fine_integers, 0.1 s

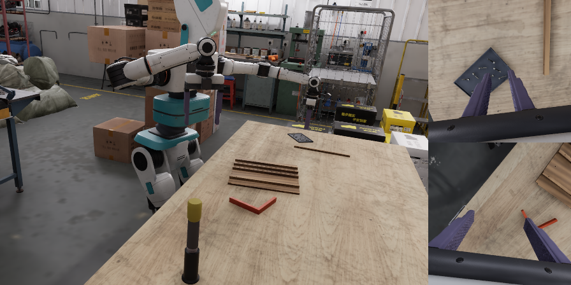R 420 -330 309, 0 0 -100, 64 77 0, 100. L 460 614 97, -1 0 -100, 31 -95 0, 34. Base. Camera 1158 -1298 678, -54 77 -35, 80 59 7
41979,-33019,30894,-10637,-29533,-31,9951,45988,61351,9672,31016,4890,-237,3382,0,0,0

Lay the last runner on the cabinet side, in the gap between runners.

41980,-33024,30885,-10633,-29527,-23,9951,46514,63651,7872,31087,4872,-125,3382,-3,0,1
